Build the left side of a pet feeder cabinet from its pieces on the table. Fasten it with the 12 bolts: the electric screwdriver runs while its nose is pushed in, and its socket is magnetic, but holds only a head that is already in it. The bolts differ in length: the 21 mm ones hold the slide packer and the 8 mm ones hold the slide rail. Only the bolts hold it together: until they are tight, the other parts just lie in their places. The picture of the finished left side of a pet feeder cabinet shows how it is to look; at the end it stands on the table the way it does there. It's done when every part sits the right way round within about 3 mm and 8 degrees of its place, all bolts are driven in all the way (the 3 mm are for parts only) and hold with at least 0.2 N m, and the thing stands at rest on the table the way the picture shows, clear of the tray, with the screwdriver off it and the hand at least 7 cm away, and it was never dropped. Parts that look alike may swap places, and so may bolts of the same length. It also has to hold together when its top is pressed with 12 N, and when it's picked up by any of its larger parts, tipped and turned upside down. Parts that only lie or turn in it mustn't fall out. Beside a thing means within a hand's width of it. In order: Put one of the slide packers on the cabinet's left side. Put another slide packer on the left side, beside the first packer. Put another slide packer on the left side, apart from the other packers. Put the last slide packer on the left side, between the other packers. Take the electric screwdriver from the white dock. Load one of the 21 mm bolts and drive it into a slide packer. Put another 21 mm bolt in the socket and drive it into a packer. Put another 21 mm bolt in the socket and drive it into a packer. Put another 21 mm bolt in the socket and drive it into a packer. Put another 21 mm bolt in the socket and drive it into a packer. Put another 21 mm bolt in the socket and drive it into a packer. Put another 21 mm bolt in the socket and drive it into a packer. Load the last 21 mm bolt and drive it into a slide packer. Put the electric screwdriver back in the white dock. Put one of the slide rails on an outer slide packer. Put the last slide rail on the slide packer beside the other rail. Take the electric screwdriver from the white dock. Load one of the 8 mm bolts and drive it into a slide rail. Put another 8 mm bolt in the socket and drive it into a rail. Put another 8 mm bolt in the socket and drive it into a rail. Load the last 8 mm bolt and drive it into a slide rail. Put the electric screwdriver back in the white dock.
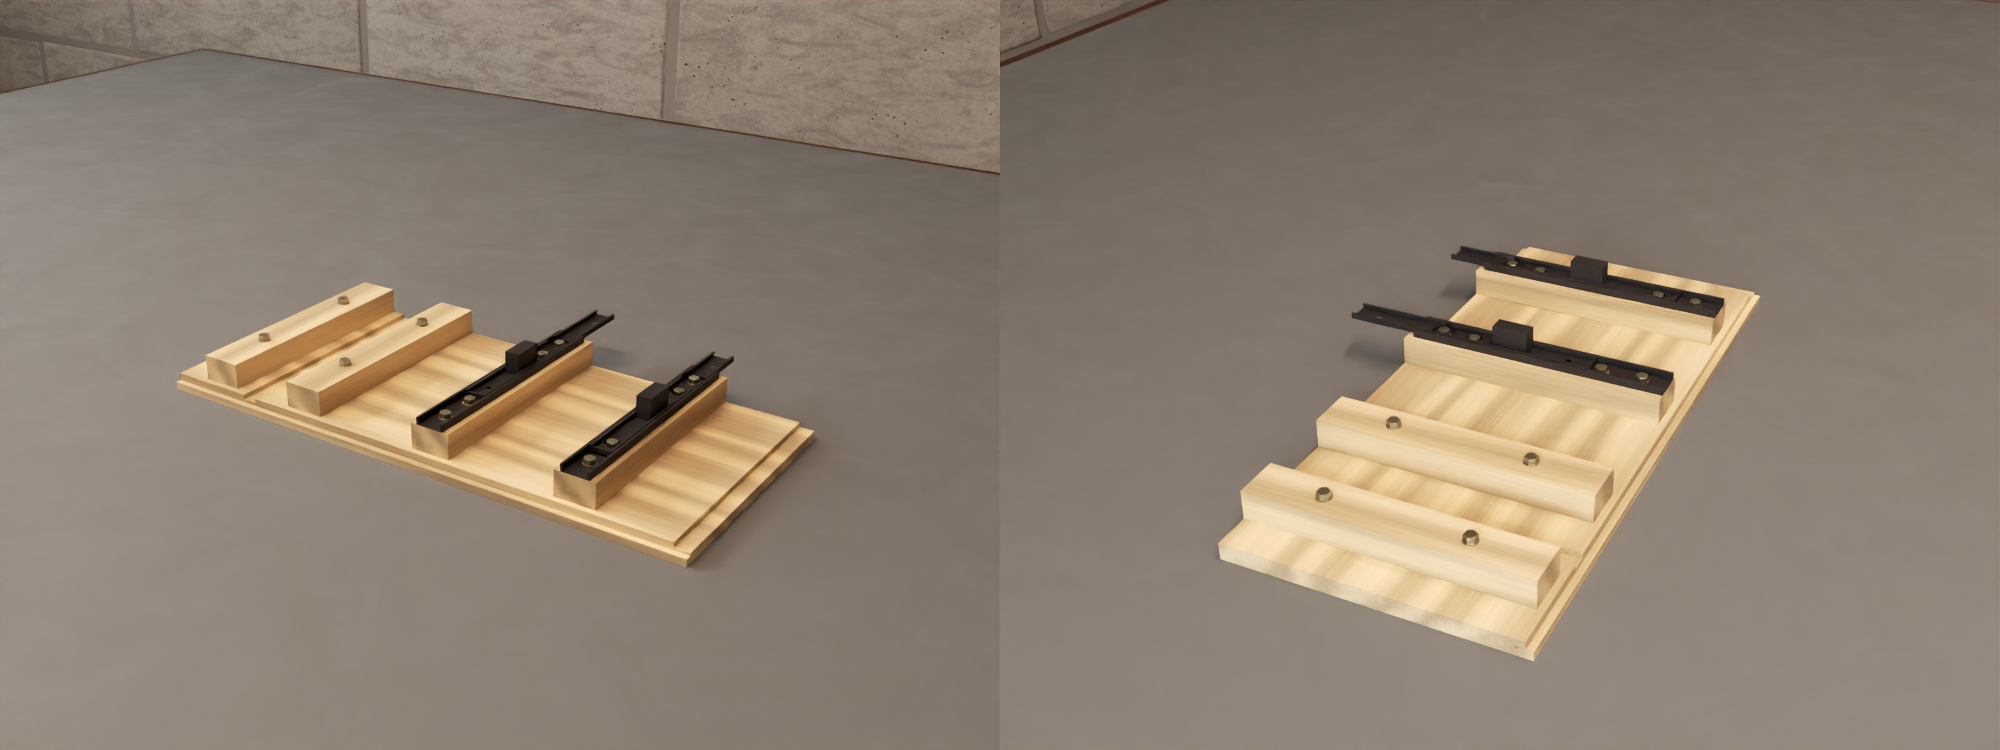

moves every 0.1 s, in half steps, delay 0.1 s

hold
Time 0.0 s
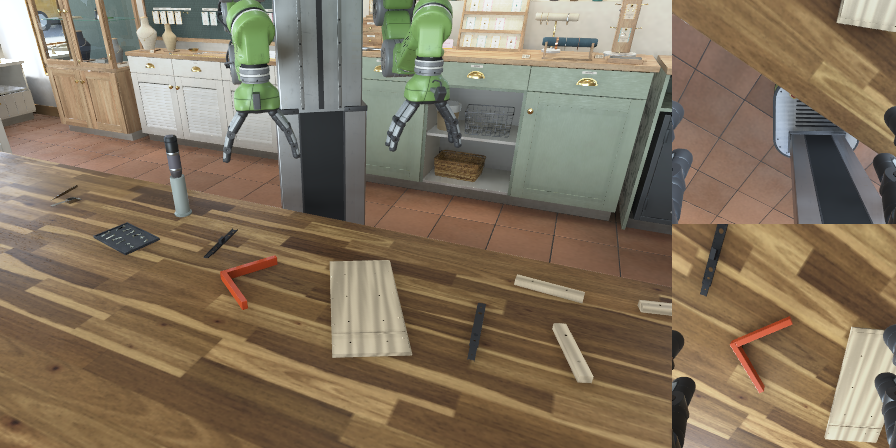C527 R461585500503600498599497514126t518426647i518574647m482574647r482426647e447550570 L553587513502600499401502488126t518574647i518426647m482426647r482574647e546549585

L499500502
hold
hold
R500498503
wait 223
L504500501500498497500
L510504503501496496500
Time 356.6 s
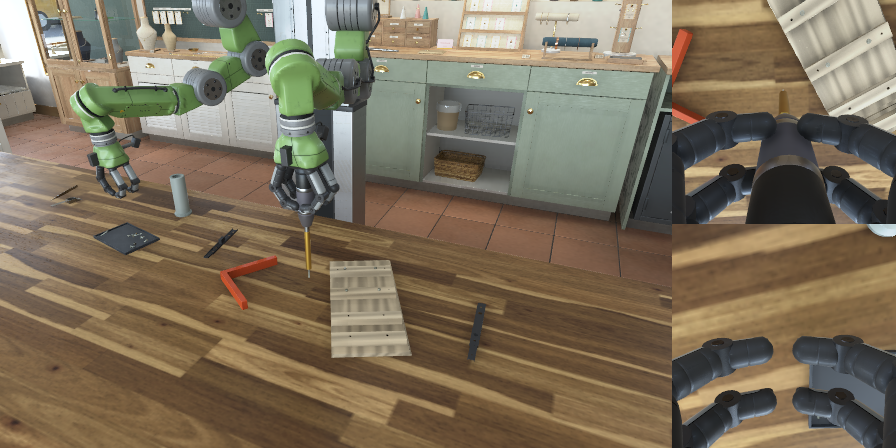C527 R362630544506600503579497439011t518486631i518513630m482513631r482487630e415569593 L492600449502600506585502448011t518515631i518488630m482491629r482510630e508553519

B523552499
B520545499
B515533499
B509520500
hold
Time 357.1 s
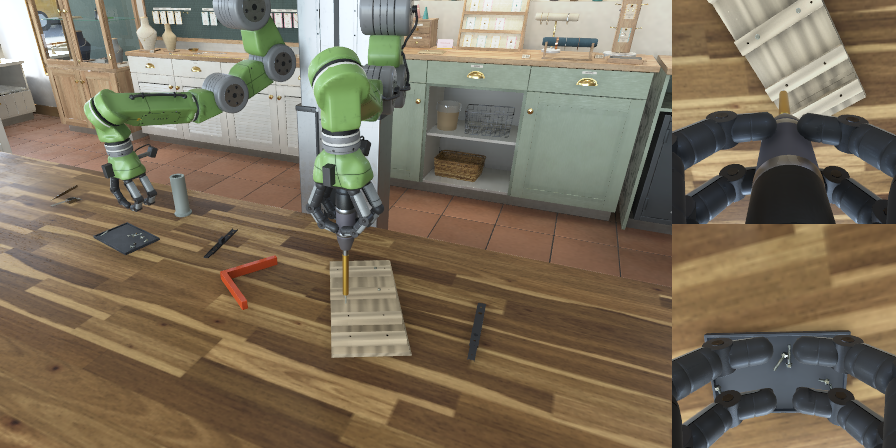C527 R376629528506600503579497439011t518486631i518513630m482513631r482487630e429569578 L506600432502600506585502447012t518515631i518488630m482491629r482510630e521552504

hold
hold
hold
hold
hold
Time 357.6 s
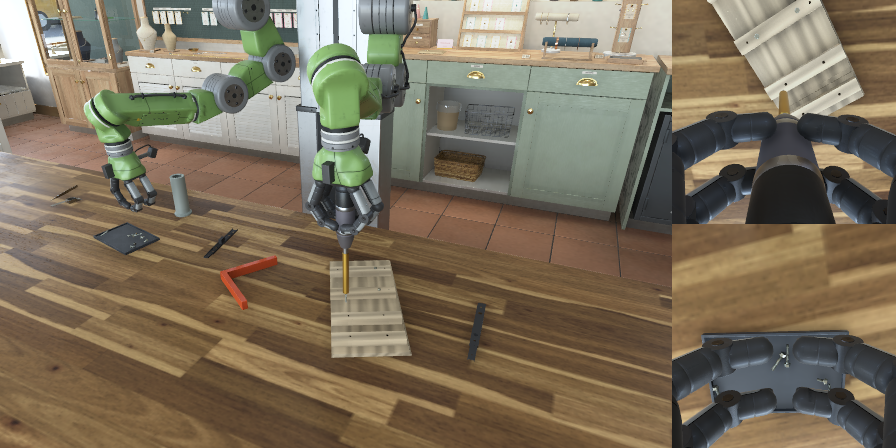C527 R376630529507600503579496439011t518486631i518513630m482513631r482487630e430569576 L505599433502600505585501447012t518515631i518488630m482491629r482510630e522552503

hold
hold
hold
hold
hold
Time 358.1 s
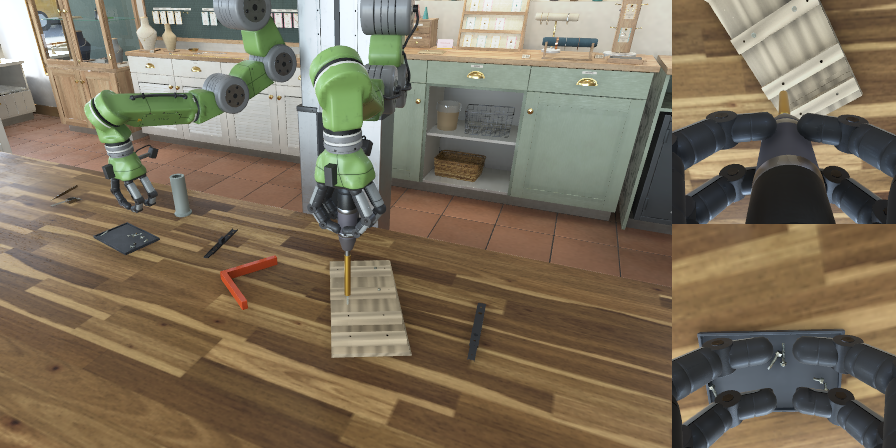C527 R376630528506600503579497439011t518486631i518513630m482513631r482487630e430569576 L505599432502600506585501447012t518515631i518488630m482491629r482510630e522553502

R502508501 L502502501
R502522501 L502510501
R502540501 L502518504
R500552503 L501522506
R502550504 L499518504
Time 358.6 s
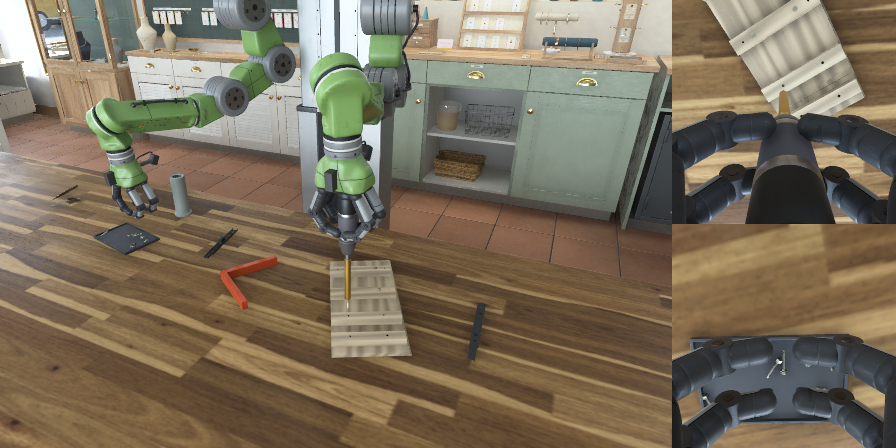C527 R376636528507600503579497439011t518486631i518513630m482513631r482487630e430571576 L506603432502600506585501447012t518515631i518488630m482491629r482510630e522554503

R500532503 L500512503
R502516501
hold
R502500501
hold
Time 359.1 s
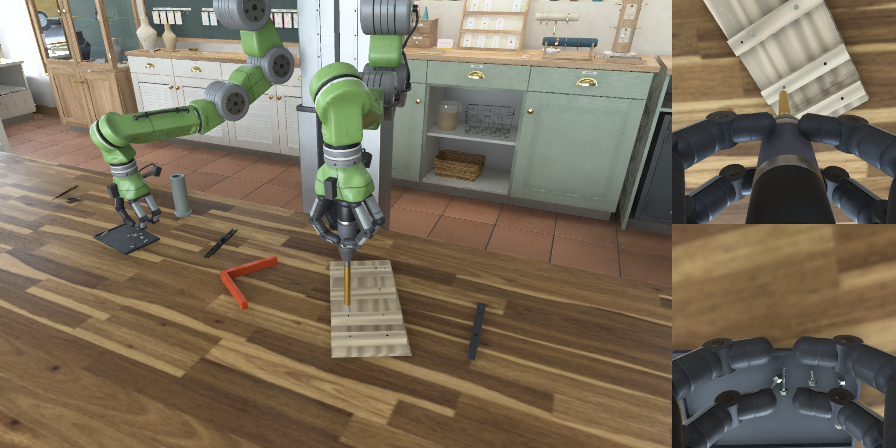C527 R376642528506600503579497439011t518486631i518513630m482513631r482487630e430574576 L505605433502600506585501447012t518515631i518488630m482491629r482510630e522556503

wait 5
Lr499494497
Lr499494497
Lr499494497
Lr499494497
Lr499494497
Lr499494497
Lr499494497
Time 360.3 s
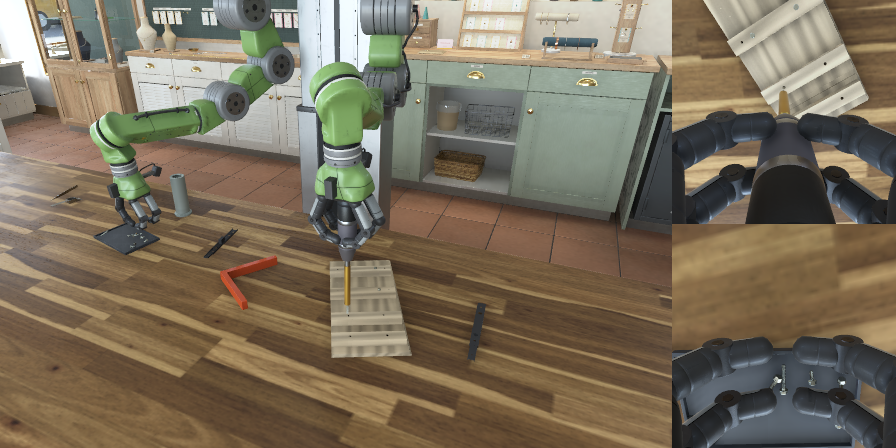C527 R376642528506600503579497439011t518486631i518513630m482513631r482487630e430574576 L505605433502600506585501447012t518515631i518488630m482491629r482510630e522556503

Li499507495r499494497
Li499507495r499494497
Li499508495r499494497
Li499508495r499494497
Lr499494497
Li499508495r499494497
Li499507495r499494497
Li499507495r499494497
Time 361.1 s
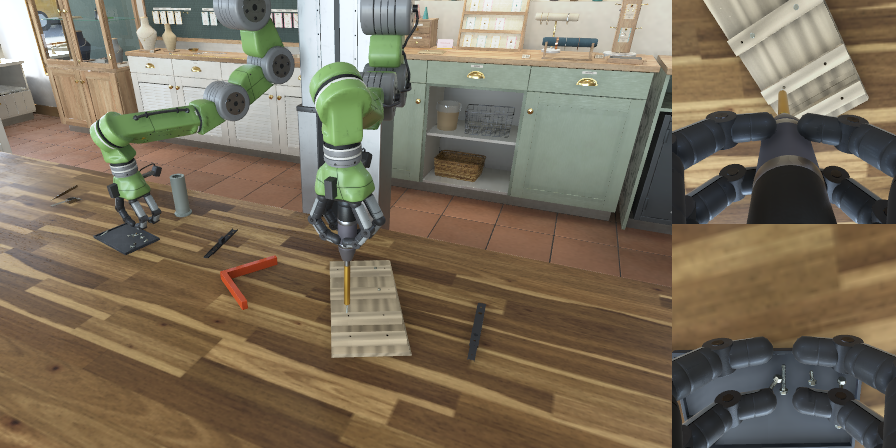C527 R376642528506600503579497439011t518486631i518513630m482513631r482487630e430574576 L505605433502600506585501447012t518515631i518487630m482491629r482510630e522556503

Li499508495r499494497
Li499508496m499505498
Li499507496m499505498
Li499507496m499505498
Li499508495m499505497r499494497
Li499508495m499505497r499494497
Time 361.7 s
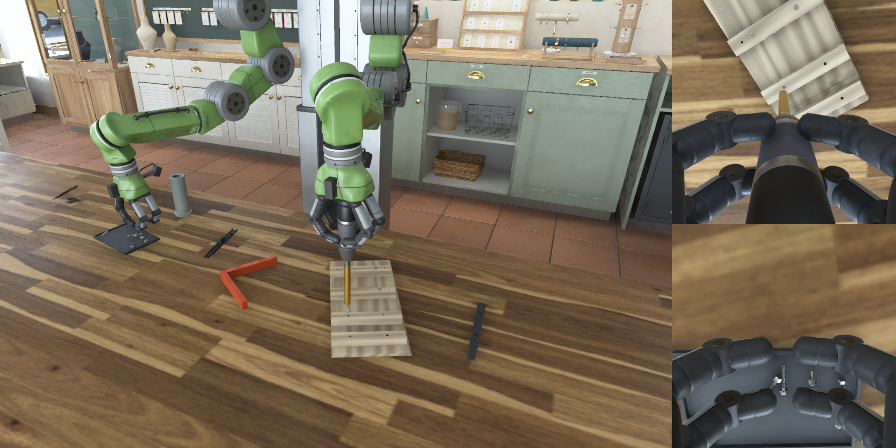C527 R376642528506600503579497439011t518486631i518513630m482513631r482487630e430574576 L505605433502600506585501447012t518515631i518487630m482491629r482510630e522556503

Li499508495m499505497r499494497
Li499508495m499505497r499494497
Li499508495m499505497r499494497
Li499508495m499505497r499494497
Li499508495m499505497r499494497
L503498502i499508495m499505497r499494497
L505498504i499507495m499505497r499494497
L505500504i499507495m499505497r499494497
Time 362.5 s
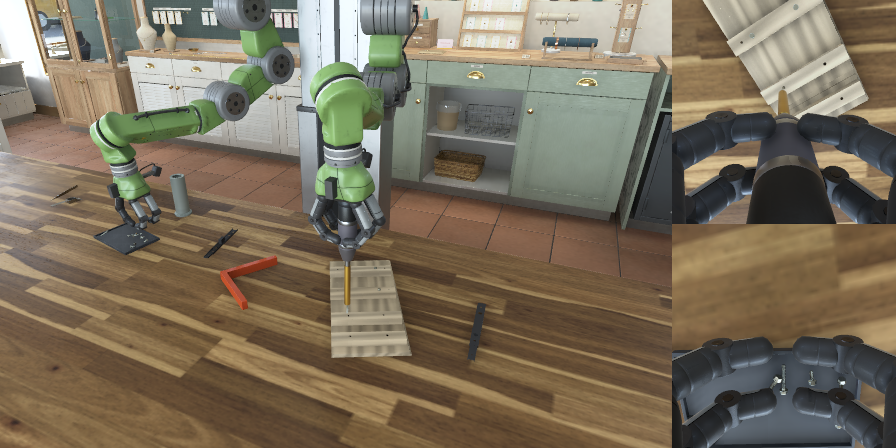C527 R376642528506600503579497439011t518486631i518513630m482513631r482487630e430574576 L506605433502600506585501447012t518515631i518487630m482491629r482510630e522556503

L503502502i499507496m499505498r499494498
L502504501i499507496m499505498r499494498
L502504501i499508496m499505498r499494497
L500504503i499508496m499505497r499495497
L500504503i499508496m499505497r499494497
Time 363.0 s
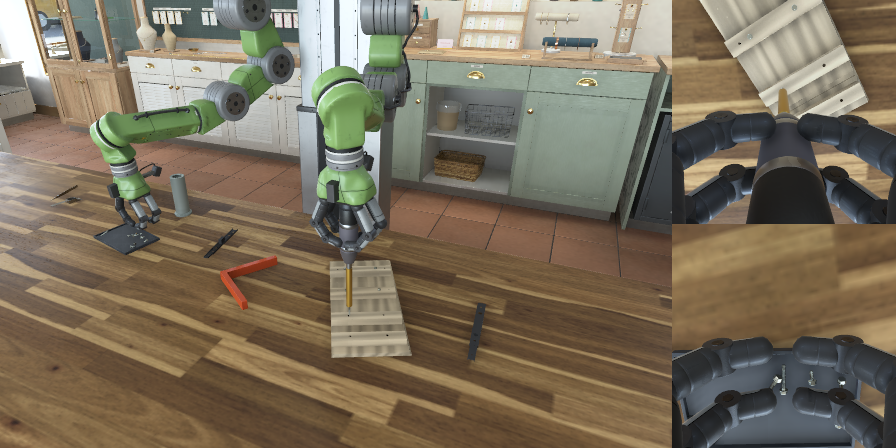C527 R376642528506600503579497439011t518486631i518513630m482513631r482487630e430574576 L506607433502600506585501447012t518515631i518487630m482491629r482510630e523557503

L500504503i499508496m499505497r499495497
L500508503i499508496m499505497r499495497
L502496501t500495497i499508496m499505497r499495497
Li499507496m499505497r499494497
Li499507496m499505497r499494497
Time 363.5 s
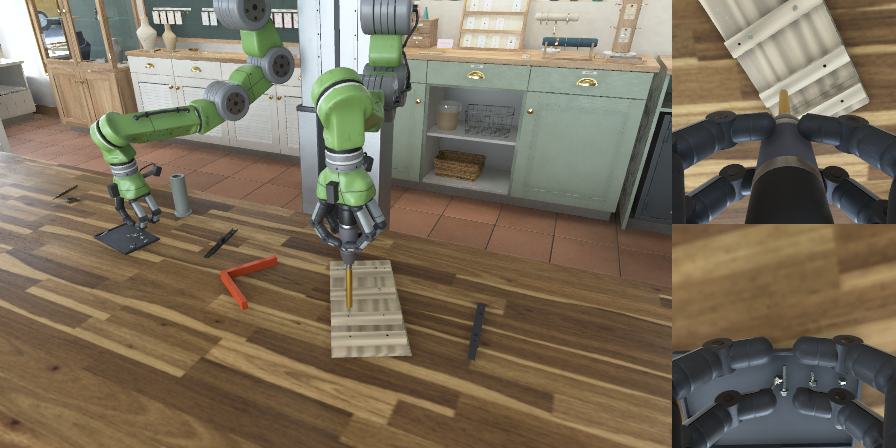C527 R376642528506600503579497439011t518486631i518513630m482513631r482487630e430574576 L506607433502600506585501447012t518515631i518487630m482491629r482510630e523557503

Li499508496m499505498r499494498
Li499508495m499505497r499494497
Li499508496m499505498r499494497
Li499508496m499505497r499494497
L500492503i499508496m499505497r499494497
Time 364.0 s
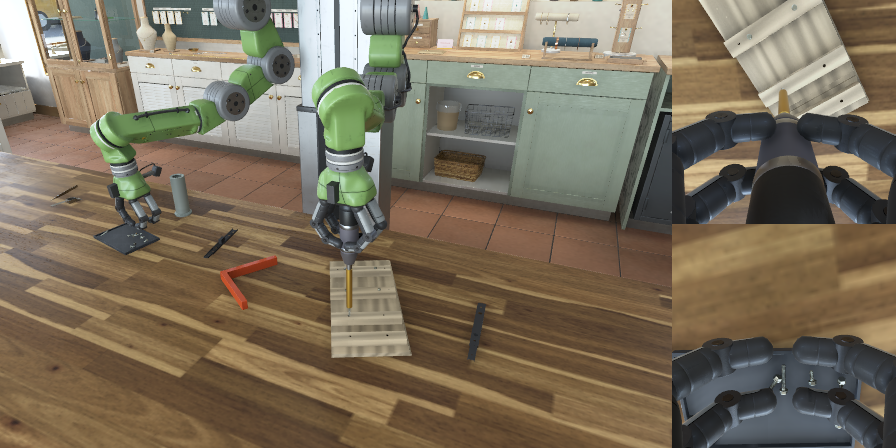C527 R376642528506600503579497439011t518486631i518513630m482513631r482487630e430574576 L506607433502600506585501447012t518515631i518487630m482491629r482510630e523557503

L500488503i499508496m499505497r499494497
L500484503i499508496m499505497r499494497
L500486503i499508496m499505498r499494497
L502488501i499508496m499505498r499494497
Li499508495m499505497r499494497
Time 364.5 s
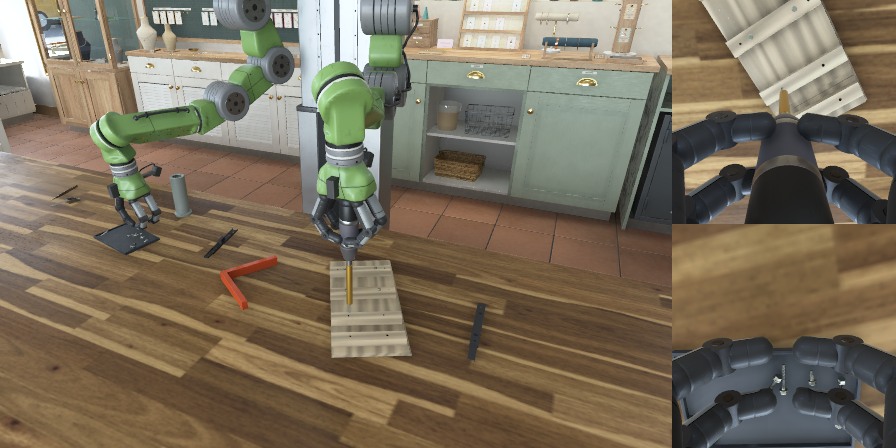C527 R376642528506600503579497439011t518486631i518513630m482513631r482487630e430574576 L506605433502600506585501447012t518515631i518487631m482491629r482510630e523556503

Li499508495m499505497r499494497
L500498503i499508496m499505497r499494497
Li499507496m499505497r499494497
Li499507496m499505497r499494497
Li499507495m499505497r499494497
Li499508496m499505497r499494497
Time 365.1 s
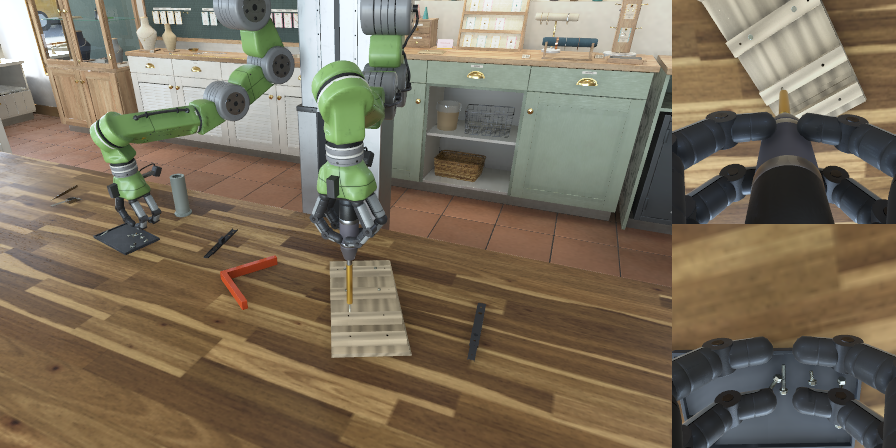C527 R376642528506600503579497439011t518486631i518513630m482513631r482487630e430574576 L506605433502600506585501447012t518515631i518487631m482491629r482510630e523556503

Li499507496m499505497r499494497
Li499507496m499505497r499494497
Li499507496m499505497r499494497
Li499508496m499505497r499494497
Li499508496m499505497r499494497
Li499507496m499505497r499494497
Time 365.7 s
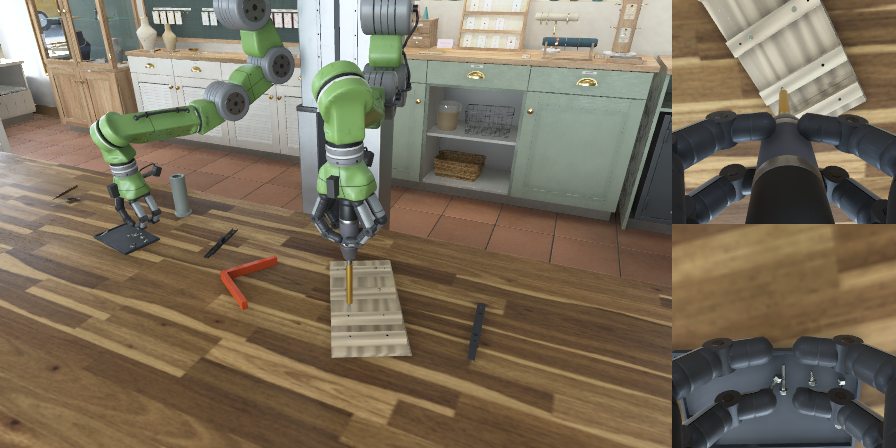C527 R376642528506600503579497439011t518486631i518513630m482513631r482487630e430574576 L506605433502600506585501447012t518515631i518487630m482491629r482510630e523556503

L500500503i499507496m499505497r499494497
L498502503i499507496m499505497r499494497
L498504503i499508496m499505497r499494497
L499502502i499508496m499505497r499494497
L500504503i499507496m499505497r499494497
